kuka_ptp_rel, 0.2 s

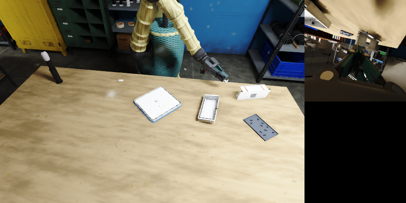R joints 153 -1 55 135 -141 -63 -36, 577 188 100, 90 34 -28, -35 94 0, 0. Torso joints 302. Base. Camera 1204 -487 750, -65 21 -73, 32 95 -1

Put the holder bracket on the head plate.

PTP_REL {A1 0.17, A2 0.38, A3 -0.40, A4 0.30, A5 0.01, A6 -0.04, A7 0.05}
GRIP(0.0)
